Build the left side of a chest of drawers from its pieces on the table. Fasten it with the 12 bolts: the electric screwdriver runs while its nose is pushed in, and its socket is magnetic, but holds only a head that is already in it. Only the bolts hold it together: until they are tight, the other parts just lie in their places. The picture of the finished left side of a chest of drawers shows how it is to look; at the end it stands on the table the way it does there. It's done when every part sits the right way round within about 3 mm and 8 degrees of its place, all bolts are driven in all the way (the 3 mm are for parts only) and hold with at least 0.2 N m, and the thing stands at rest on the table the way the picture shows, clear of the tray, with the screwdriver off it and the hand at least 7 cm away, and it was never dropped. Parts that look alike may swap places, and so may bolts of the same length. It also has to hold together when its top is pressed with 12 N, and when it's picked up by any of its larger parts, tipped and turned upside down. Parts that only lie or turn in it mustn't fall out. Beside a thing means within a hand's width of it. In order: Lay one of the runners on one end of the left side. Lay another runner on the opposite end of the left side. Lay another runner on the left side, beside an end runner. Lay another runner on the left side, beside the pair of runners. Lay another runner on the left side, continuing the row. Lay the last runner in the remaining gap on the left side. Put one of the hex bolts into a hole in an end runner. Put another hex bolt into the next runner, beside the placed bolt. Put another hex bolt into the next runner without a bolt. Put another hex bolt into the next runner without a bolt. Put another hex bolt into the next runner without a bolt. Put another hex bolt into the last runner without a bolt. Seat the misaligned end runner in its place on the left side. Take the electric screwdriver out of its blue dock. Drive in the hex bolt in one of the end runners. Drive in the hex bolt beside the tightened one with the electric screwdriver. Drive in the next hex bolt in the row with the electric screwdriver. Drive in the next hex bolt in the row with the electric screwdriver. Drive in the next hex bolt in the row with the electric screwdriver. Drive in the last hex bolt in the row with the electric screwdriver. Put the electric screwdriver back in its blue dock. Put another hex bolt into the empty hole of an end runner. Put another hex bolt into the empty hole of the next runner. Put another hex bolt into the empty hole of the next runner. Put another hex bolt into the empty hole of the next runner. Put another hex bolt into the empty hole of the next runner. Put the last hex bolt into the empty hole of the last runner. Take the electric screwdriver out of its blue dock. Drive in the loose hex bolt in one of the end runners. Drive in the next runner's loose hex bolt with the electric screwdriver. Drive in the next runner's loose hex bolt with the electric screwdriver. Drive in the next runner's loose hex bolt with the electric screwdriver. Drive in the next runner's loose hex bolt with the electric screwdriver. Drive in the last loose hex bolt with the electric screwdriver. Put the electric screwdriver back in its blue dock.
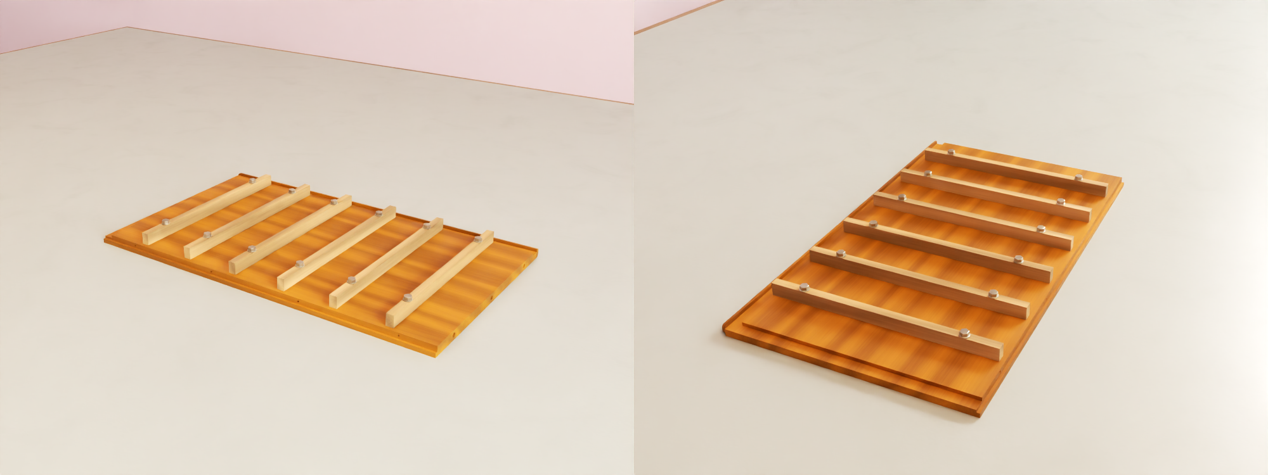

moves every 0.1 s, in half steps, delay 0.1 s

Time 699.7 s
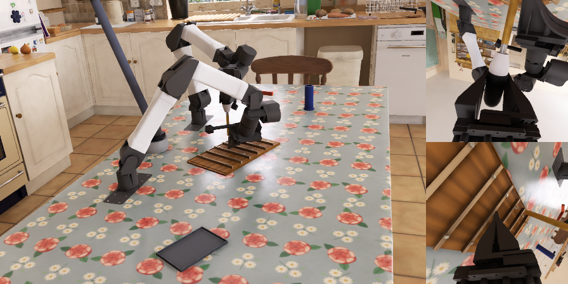C523 R501655602481579558474439575000 L499616614461518409592500461036

L499484492
hold
hold
L499482492
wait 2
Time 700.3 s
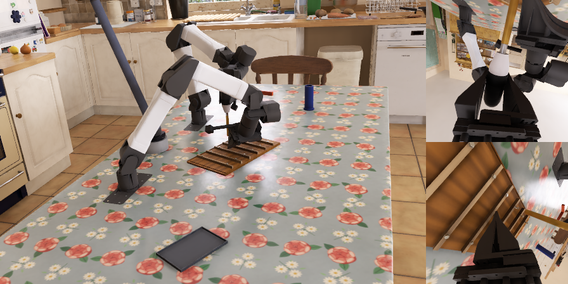C523 R501655602481579558474439575000 L499616614461518409592501461036

hold
hold
hold
hold
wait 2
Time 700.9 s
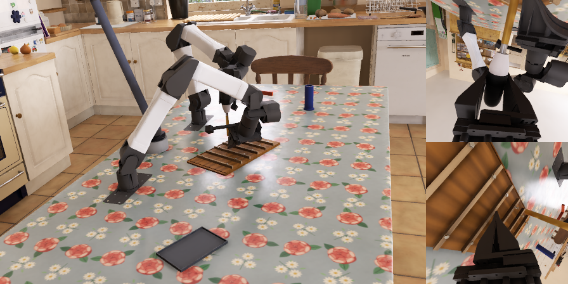C523 R501655602481579558474439575000 L499616614461518410592501461036

hold
L499484492
L499488492
L499490492
L498492490
